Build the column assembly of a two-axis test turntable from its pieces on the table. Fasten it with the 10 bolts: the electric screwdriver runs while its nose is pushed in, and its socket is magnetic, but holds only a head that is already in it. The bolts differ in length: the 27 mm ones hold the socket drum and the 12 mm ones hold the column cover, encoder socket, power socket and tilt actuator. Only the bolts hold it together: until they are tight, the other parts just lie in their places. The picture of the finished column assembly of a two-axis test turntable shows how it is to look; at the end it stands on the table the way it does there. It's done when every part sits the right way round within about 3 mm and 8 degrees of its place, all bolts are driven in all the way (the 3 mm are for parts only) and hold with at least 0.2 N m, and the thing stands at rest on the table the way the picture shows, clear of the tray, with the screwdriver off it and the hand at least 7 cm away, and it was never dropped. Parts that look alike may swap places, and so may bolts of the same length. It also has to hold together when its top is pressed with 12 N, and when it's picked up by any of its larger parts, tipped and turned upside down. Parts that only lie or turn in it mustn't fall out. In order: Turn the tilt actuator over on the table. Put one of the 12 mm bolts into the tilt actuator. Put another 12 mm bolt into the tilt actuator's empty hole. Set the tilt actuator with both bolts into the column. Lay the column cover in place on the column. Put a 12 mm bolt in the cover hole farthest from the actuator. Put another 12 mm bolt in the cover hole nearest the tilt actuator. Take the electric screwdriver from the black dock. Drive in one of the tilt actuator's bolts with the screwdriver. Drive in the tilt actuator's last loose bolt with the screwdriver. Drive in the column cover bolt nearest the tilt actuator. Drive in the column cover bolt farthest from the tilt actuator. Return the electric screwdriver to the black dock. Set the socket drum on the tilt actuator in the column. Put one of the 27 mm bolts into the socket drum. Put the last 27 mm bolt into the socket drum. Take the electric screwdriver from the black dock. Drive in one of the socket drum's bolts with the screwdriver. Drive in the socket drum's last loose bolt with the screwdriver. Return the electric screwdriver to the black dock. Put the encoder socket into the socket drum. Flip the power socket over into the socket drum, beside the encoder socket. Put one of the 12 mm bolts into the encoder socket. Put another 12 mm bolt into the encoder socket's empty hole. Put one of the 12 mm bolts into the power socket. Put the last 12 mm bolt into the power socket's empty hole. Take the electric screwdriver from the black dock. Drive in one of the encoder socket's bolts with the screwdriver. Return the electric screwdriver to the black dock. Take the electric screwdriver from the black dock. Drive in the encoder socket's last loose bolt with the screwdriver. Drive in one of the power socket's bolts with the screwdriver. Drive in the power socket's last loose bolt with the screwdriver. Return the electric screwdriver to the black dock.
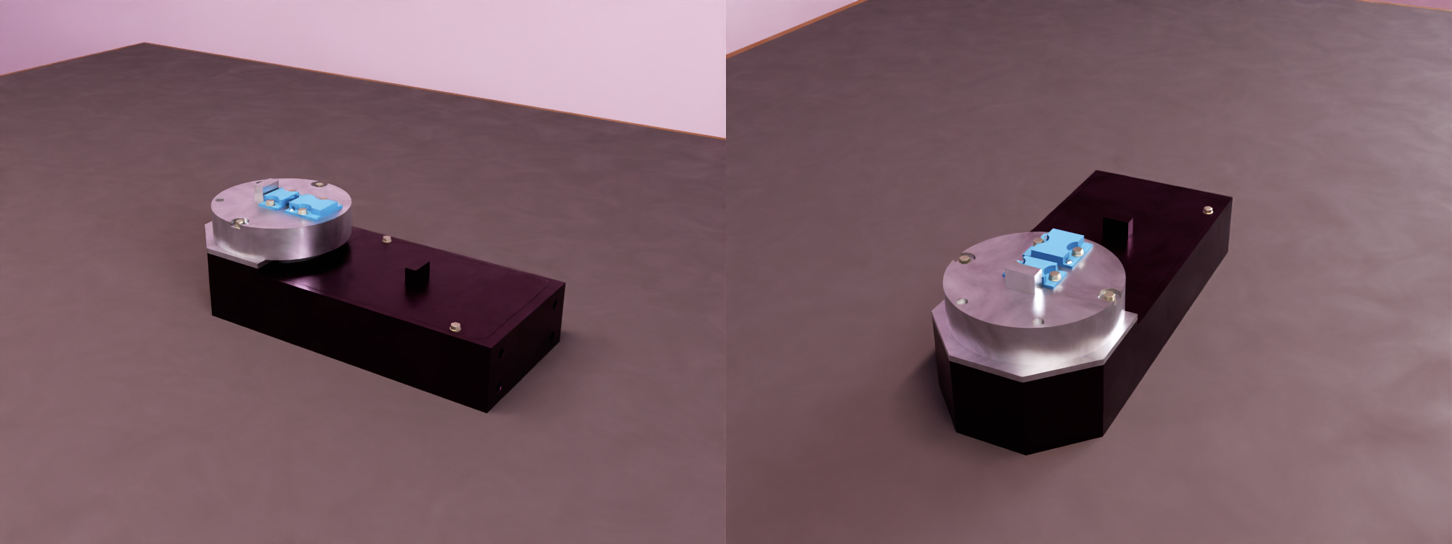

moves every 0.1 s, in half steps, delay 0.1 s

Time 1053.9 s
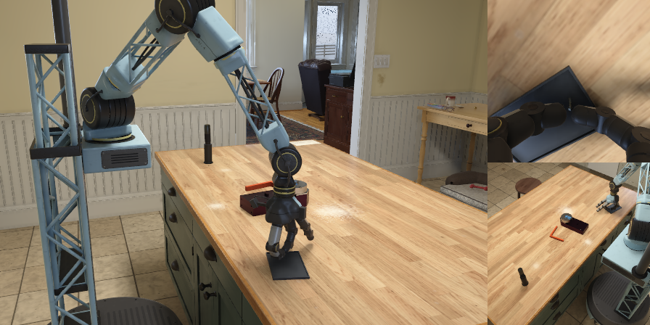C515 R529646543500600499552500586005t500485658i530624657m500513660r470624657e465481547

R500492500
R500494500
hold
hold
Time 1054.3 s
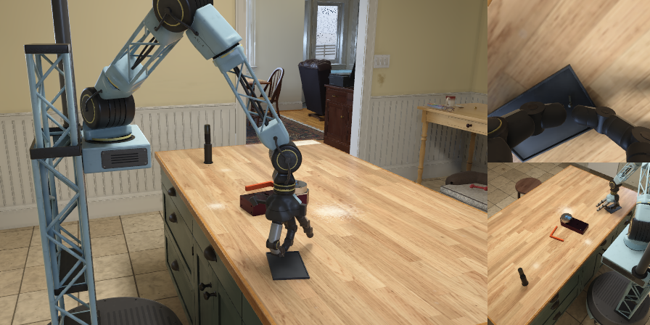C515 R529645543500600499550500586005t500485658i530624657m500513660r470624657e464480547

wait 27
R500500500500498500500
R501502502500494500500
R501506502500492500500
R501510502500488500500
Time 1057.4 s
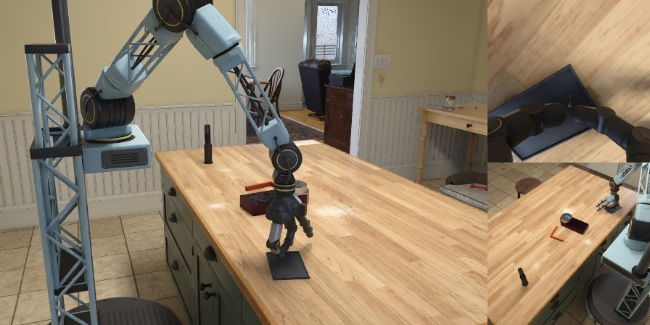C515 R529645543500600499549500587005t500485658i530624657m500513660r470624657e464480547

R501512502500486500500
R501512502500488500500
R501512502500492500500
hold
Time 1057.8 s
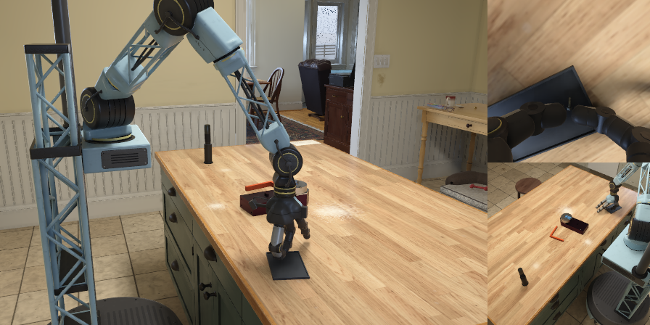C515 R530647544500600500541500591005t500485658i530624657m500513660r470624657e465482546

R501502502500498500500
hold
hold
hold
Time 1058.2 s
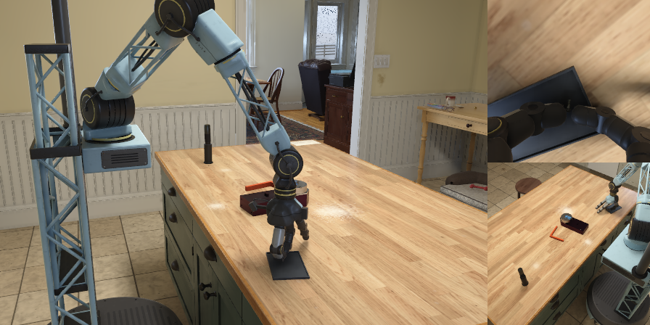C515 R530648544500600500539500592005t500485658i530624657m500513660r470624657e466483545

hold
hold
hold
hold
hold
hold
hold
R498500501
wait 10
Rt500503500m500497500
Rt500505500m500495500
hold
Rt500502500m500498500
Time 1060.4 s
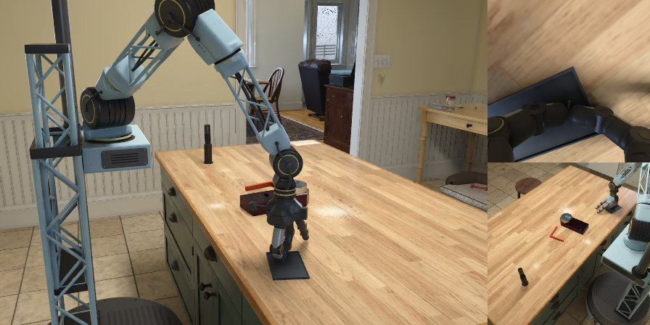C515 R530648544500600500539500592000t500488658i530624657m500511660r470624657e466483546

Rt500501498i500497502m500498498r500498502
R500502500i500495505r500495505
Ri500493506r500494505
Rt500501499i500493505r500493506
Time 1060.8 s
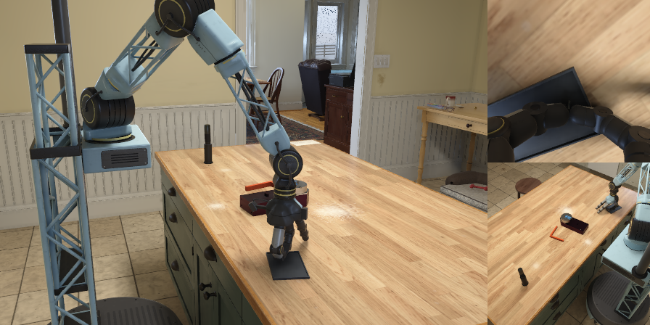C515 R530648544500600500539500592000t500488658i530621660m500511660r470622659e466483546

Ri500495504m500498499r500497503
R500496500i500496503r500496503
R500492500r500499501
R498490501r500501499e491496494
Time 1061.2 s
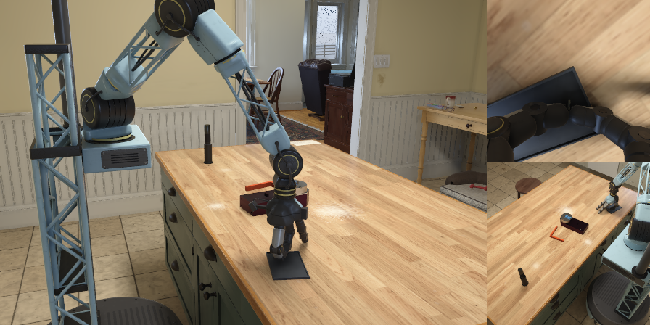C515 R530648544500600500539500592000t500488658i530615665m500511660r470615665e466483546

R498490501i500498501
R499492498
R500494500
R500496500
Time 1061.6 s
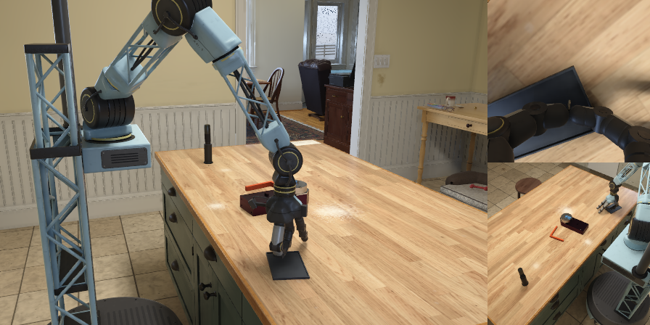C515 R530646544500600500539500592000t500488658i530613666m500511660r470615665e464482545

hold
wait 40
Rm500497499
hold
hold
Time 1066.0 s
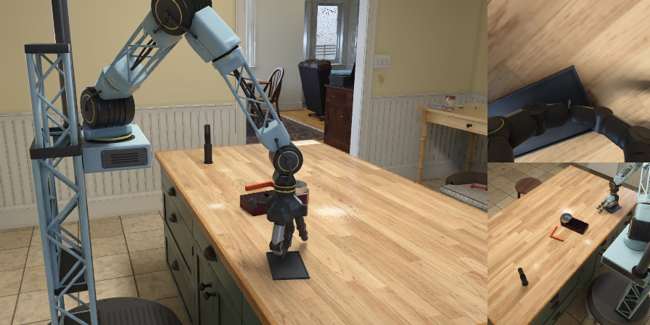C515 R530646544500600500539500592000t500488658i530613666m500511660r470615665e464481545

hold
Rt500501500
hold
hold
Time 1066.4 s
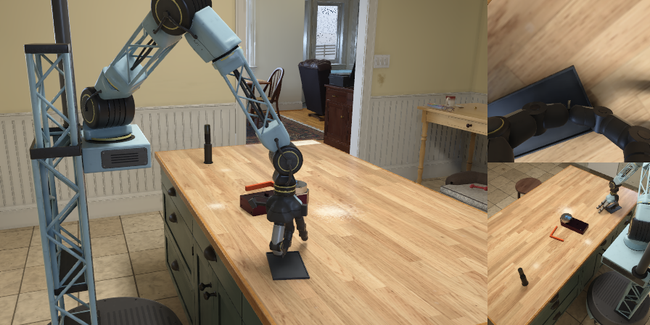C515 R530646544500600500539500592000t500487658i530613666m500510660r470615665e464481545

R500498500
R501492502
R500486504
R501476509499500498500
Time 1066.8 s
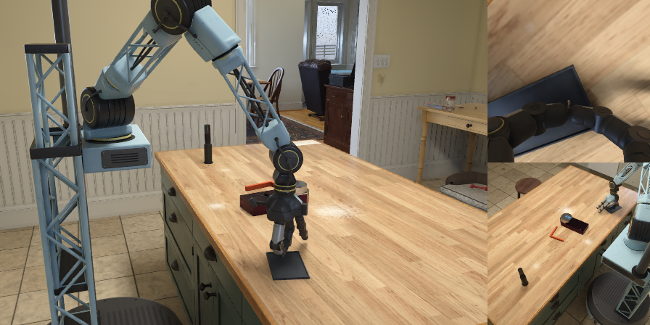C515 R530645544500600500539500592000t500487658i530613666m500510660r470615665e464481545

R499468514498502497500
R501458521495502496500
R502454527495500496500
R503452531495500496500
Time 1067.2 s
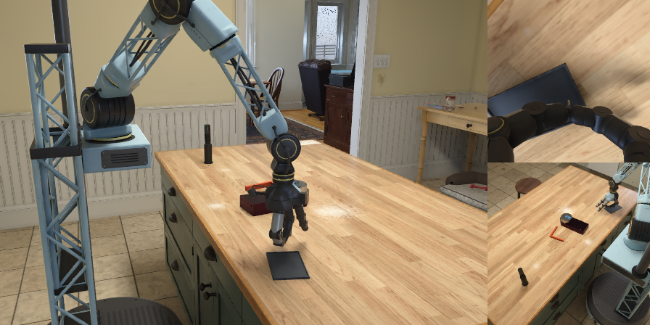C515 R530638547503600497540502592000t500487658i530613666m500510660r470615665e462475549

R501450532494500494500
R503450531494500494500
R501450532494500494500
R502450529494502494500
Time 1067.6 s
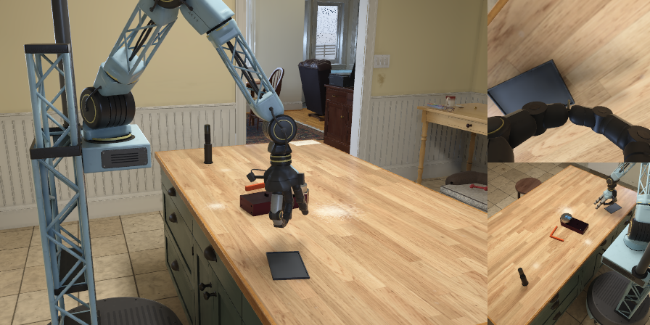C515 R531627554507600493540504592000t500487658i530613666m500510660r470615665e459465559

R501450532494502494500
R503452531494500494500
R503454531494500494500
R504452530494500494500
